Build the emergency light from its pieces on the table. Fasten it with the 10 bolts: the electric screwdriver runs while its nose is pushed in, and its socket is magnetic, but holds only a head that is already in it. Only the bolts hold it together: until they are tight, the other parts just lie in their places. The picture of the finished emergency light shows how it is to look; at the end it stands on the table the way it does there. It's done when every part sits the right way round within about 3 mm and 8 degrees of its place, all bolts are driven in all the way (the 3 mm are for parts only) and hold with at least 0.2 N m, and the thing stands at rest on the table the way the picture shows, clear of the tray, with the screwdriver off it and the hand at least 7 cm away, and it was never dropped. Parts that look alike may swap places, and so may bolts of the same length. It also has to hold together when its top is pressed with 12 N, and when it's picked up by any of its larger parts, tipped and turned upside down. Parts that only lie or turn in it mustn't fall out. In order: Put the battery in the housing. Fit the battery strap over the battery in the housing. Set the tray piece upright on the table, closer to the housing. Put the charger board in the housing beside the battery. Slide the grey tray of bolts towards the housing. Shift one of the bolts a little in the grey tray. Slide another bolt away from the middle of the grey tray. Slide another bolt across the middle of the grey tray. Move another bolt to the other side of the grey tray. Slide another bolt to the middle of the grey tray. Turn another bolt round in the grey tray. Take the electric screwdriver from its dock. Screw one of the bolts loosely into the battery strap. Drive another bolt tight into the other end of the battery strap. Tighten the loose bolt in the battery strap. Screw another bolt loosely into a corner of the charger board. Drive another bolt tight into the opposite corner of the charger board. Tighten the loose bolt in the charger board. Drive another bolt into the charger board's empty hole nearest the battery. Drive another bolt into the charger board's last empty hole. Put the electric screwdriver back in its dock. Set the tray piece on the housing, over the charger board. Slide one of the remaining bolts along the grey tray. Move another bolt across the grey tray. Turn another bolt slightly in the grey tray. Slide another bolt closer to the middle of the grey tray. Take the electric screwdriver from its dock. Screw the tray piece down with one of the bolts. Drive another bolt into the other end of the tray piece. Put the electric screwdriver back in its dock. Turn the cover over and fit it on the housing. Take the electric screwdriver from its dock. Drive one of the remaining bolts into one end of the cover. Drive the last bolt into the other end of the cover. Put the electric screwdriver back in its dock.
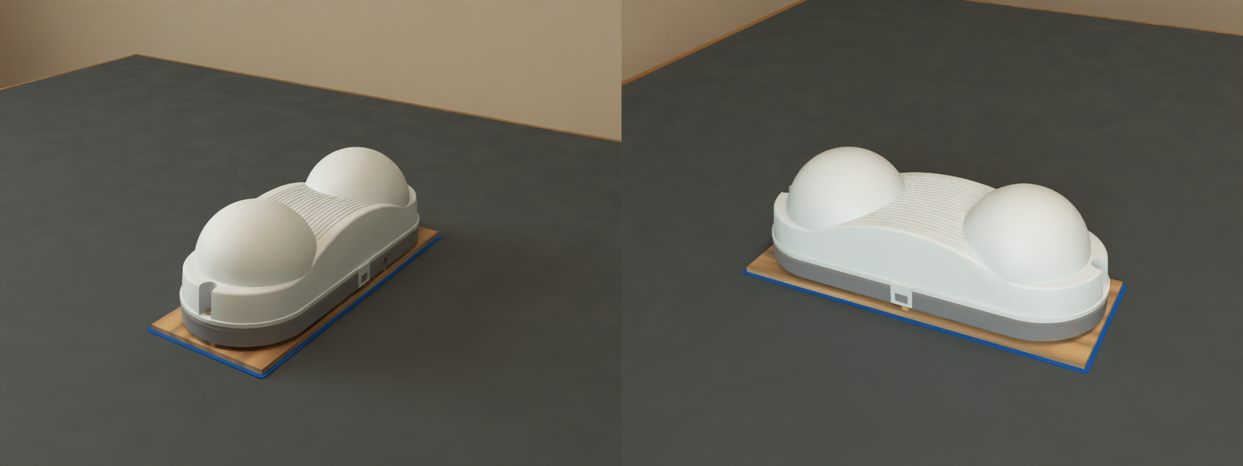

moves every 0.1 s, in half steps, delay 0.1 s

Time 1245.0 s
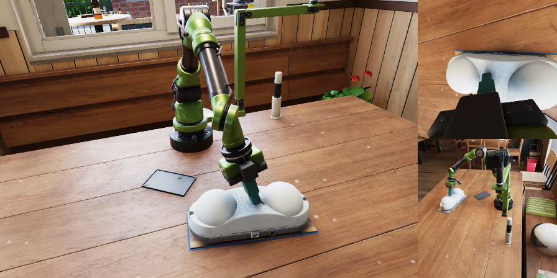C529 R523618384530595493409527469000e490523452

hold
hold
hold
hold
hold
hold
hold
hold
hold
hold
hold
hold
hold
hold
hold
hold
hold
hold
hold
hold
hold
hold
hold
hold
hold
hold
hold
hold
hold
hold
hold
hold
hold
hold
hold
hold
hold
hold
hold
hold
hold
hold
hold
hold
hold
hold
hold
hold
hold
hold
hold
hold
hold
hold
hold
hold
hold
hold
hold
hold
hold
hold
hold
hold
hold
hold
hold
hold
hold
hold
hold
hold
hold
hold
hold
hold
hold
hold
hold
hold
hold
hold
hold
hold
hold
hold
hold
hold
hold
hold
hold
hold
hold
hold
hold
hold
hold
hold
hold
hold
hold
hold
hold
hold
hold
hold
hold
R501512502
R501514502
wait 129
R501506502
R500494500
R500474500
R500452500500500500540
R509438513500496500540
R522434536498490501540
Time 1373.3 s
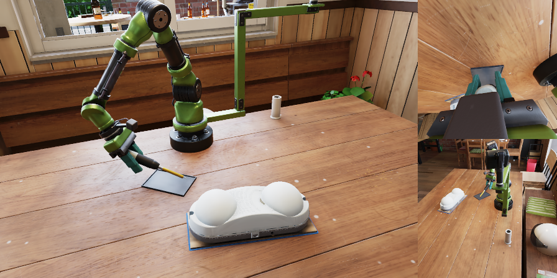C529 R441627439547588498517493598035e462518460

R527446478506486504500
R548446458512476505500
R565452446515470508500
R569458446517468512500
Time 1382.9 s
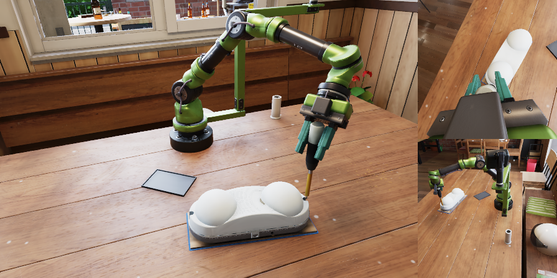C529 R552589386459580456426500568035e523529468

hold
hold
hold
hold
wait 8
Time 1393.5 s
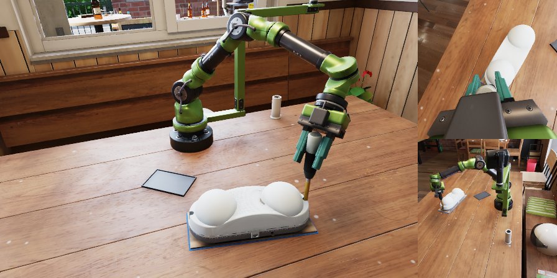C529 R551595386459580455426500568035e524530468

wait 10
R499500498
hold
R497500499
R497502499
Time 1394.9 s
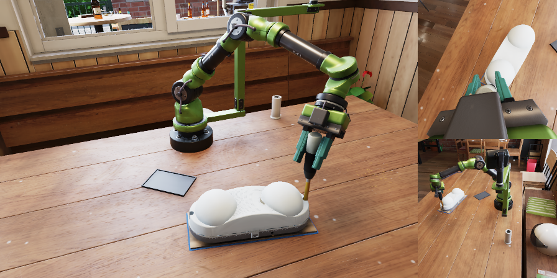C529 R551595386459580456427500568035e524530468

R499504498
hold
hold
hold
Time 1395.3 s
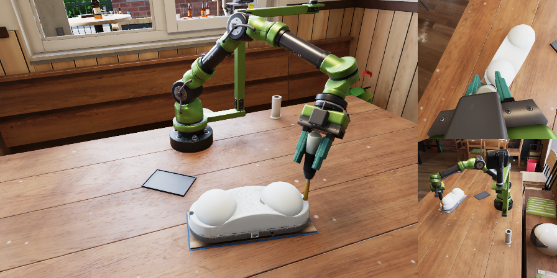C529 R551595386459580456426500568035e524530467

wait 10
R500500500
R500498500
R500500500
R499502498
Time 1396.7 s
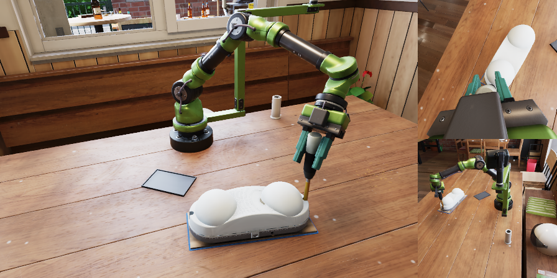C529 R551595386459580456427500568035e524530468

hold
hold
R500504500
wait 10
R500502500
R500500500
R500498500
R500500500
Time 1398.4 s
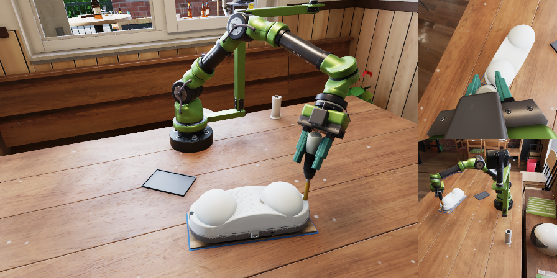C529 R551595386459580456427500568035e524530468

R500502500
hold
hold
hold
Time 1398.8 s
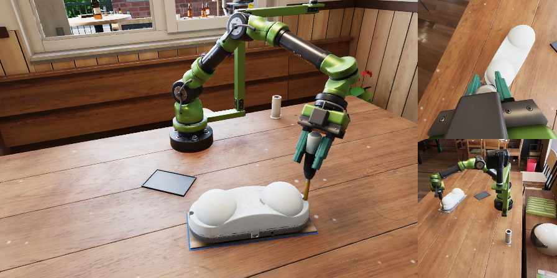C529 R551595386459580456426500568035e524530468

hold
hold
hold
hold
hold
hold
hold
hold
hold
hold
hold
R500500500
hold
R500502500
hold
hold
hold
hold
hold
hold
hold
hold
hold
hold
hold
hold
hold
hold
R500500500
hold
hold
R500502500
R500504500
hold
hold
hold
hold
hold
hold
hold
hold
hold
hold
hold
hold
hold
R500500500
hold
hold
R500502500
R500504500
hold
hold
hold
hold
hold
hold
hold
hold
hold
hold
hold
hold
R500502500
R500500500
hold
R500502500
R500504500
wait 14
R500500500
R500498500
R500500500
R500504500
hold
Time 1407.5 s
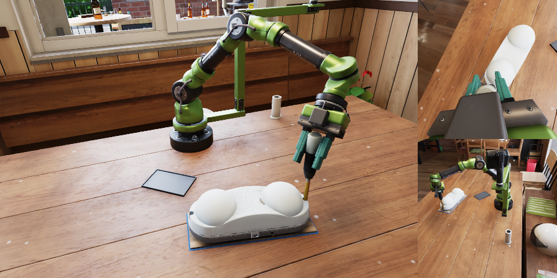C529 R551595386459580456426500568035e524530468

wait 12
R499502498
R499500498
R500500500
R500502500
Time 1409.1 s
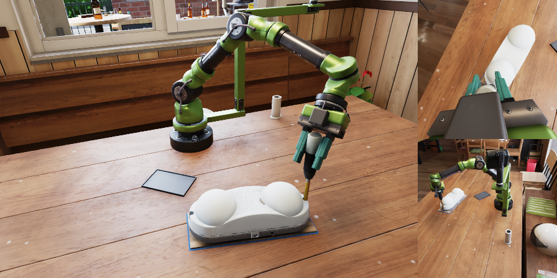C529 R551595386459580456426500568035e524530467

hold
hold
hold
hold
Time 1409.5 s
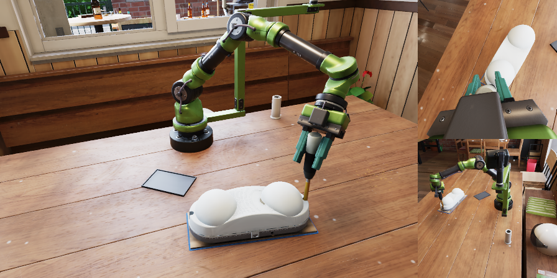C529 R551595386459580456426500568035e524530468

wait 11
R500500500
hold
R500502500
R500504500
hold
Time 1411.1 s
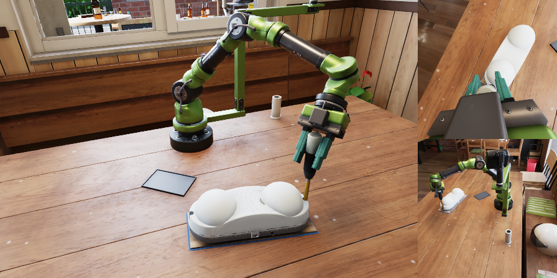C529 R551595386459580456426500568035e524530468

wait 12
R500500500
R500498500
R500502500
R499504498
hold
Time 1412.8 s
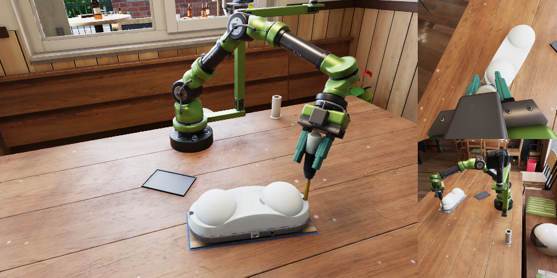C529 R551595386459580456426500568035e524530468

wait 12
R500502500
R500500500
hold
hold
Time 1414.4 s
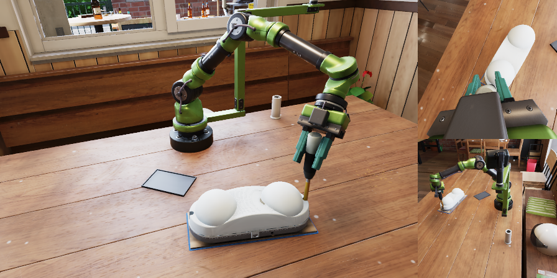C529 R551595386459580456426500568035e524530468

R500504500
hold
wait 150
R500502500
R500496500
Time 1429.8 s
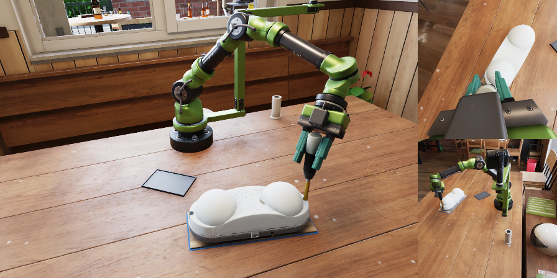C529 R551595386459580456426500568035e524530468

R499494498
R499494498
hold
hold
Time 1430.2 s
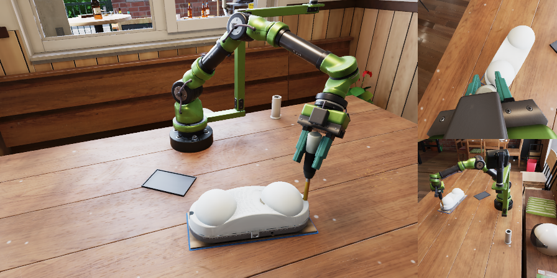C529 R551594386459580456427500568035e524530468

hold
hold
R500498500
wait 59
R500502500
R500504500
R500506500
hold
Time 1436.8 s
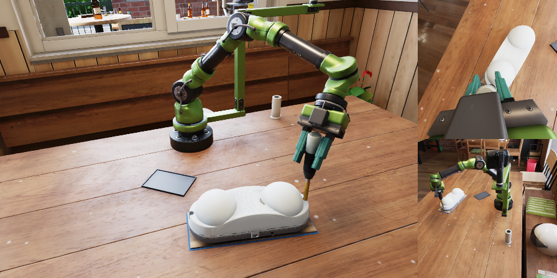C529 R551595386459580456427500568035e524530468

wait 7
R500500500
hold
hold
hold
hold
hold
R501500502
R501502502
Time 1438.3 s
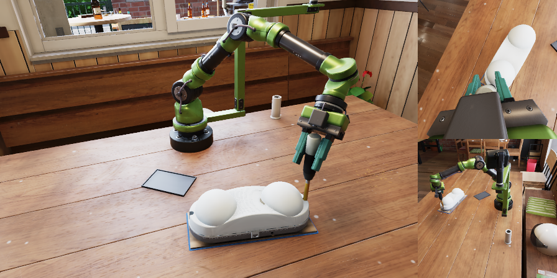C529 R551595386459580456427500568035e524530467

R501504502
R500504500
hold
hold
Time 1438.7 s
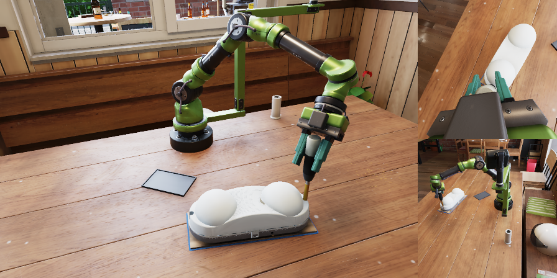C529 R551596386459580456426500568035e524530467

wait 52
R500502500
R500504500
R501508502
R501512502
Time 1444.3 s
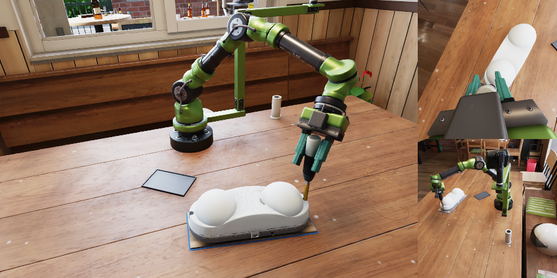C529 R551596386459580456426500568035e524530467

hold
R500510500
hold
hold
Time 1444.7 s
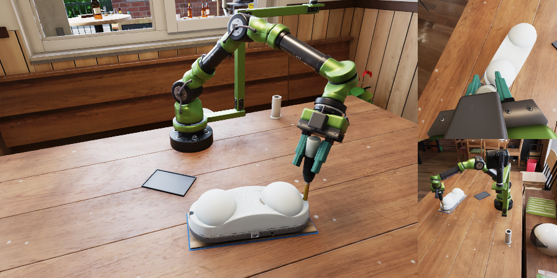C529 R551597386459580456426500568035e524531467

hold
R500510500
hold
hold
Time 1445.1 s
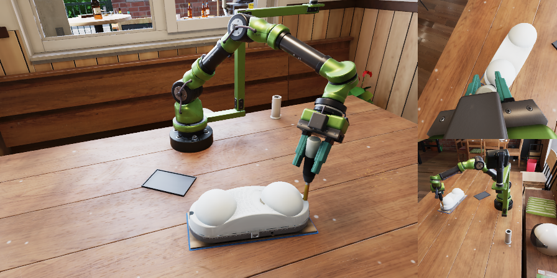C529 R551597386459580456426500568035e524531467

hold
hold
R500508500
hold
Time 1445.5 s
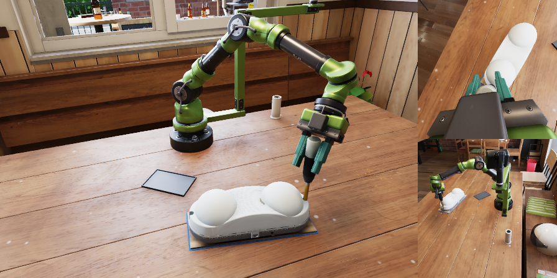C529 R551597386459580456426500568035e524531467

hold
R501510502
hold
hold
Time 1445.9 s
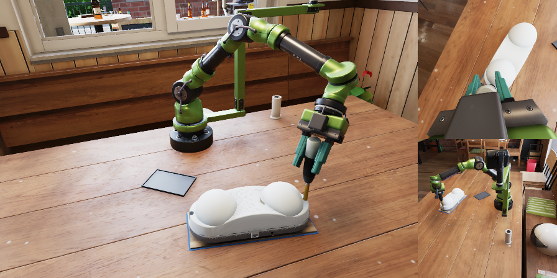C529 R551598386459580456426500568035e524531467

hold
hold
R500508500
hold
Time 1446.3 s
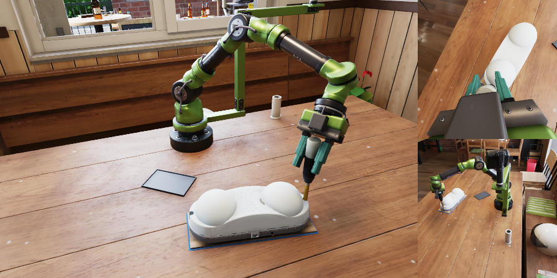C529 R551598386459580456426500568035e524531467

hold
R501510502
hold
hold
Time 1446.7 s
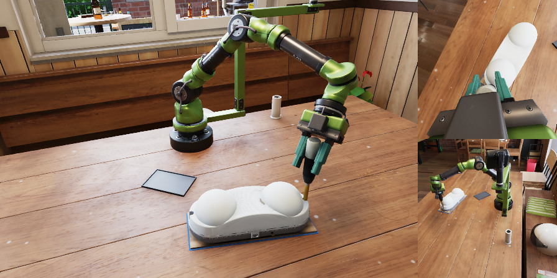C529 R551598386459580456426500568035e525531467

hold
hold
R500508500
hold
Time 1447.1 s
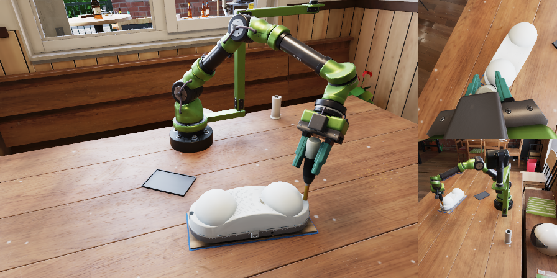C529 R551598386459580456426500568035e525531467

hold
hold
hold
hold
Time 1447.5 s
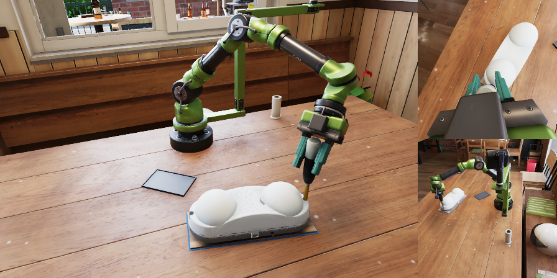C529 R551598386459580455426500567035e524531467

hold
hold
hold
hold
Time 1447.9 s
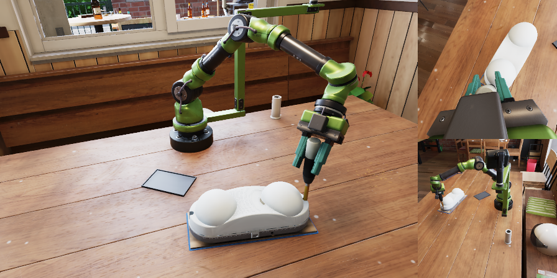C529 R551598386459580456426500568035e525531467

hold
hold
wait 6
R502502499500496500500
R504494498500492500500
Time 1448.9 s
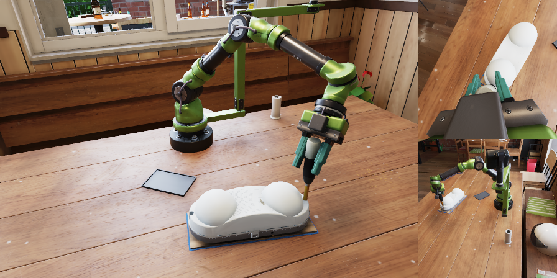C529 R551598386459580456426500568035e525531467

R503492501
R503490501499496498500
hold
R500494500
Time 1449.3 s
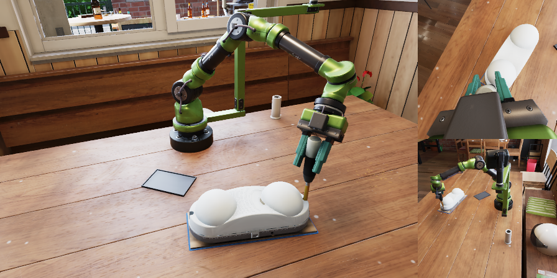C529 R551597386461579454424500564035e524530468

hold
hold
hold
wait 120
R501484502
